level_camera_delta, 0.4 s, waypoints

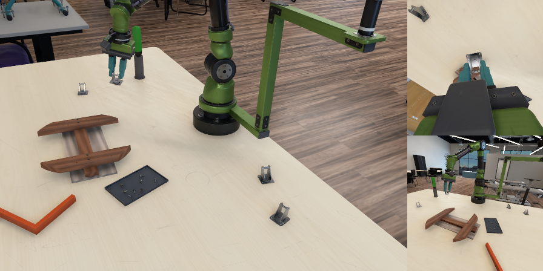R -281 506 1181, -18 98 7, 98 18 -12, 24. Camera 674, 2 54 84, 100 -3 0

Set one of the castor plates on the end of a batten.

R463516450489572497476
